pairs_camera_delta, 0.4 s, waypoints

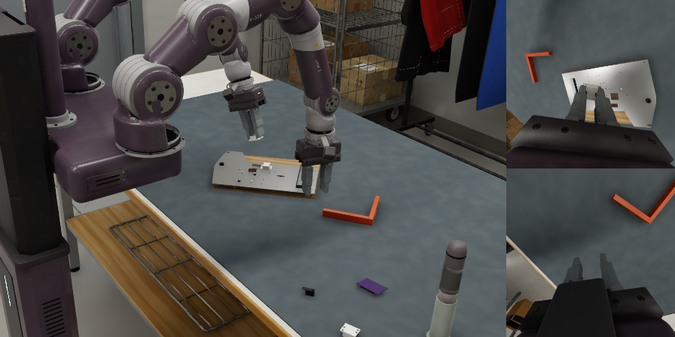R 148 45 1454, -2 89 45, 94 -14 31, 35. L 6 -98 1693, 26 94 24, -79 7 60, 19. Base. Camera 845, 2 -89 -45

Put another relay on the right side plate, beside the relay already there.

R: position x=+0 y=-1 z=+0 rotation rx=+0.2 ry=+0.0 rz=+0.1 | L: position x=+5 y=+9 z=+16 rotation rx=+9.0 ry=+24.5 rz=+10.0 grip=-6
